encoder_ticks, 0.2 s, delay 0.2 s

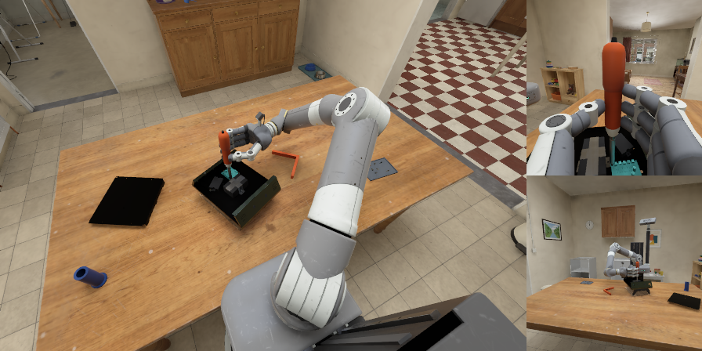R joints 52 61 40 88 -5 122 -82, 539 6 225, -27 96 3, 96 27 -3, 23, tips 0 -26 175, 30 20 178, 0 20 178, -30 21 178. Torso joints 671. Base. Camera 9 124 773, 56 -26 -79, -42 -91 0
2637,2746,2497,3046,1988,3438,1118,23,0,-26,175,30,20,178,0,20,178,-30,21,178,671,0,0,2048

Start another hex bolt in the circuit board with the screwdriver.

2640,2733,2504,3047,1991,3448,1124,8,0,-3,167,30,8,174,0,7,174,-30,9,173,671,0,0,2048
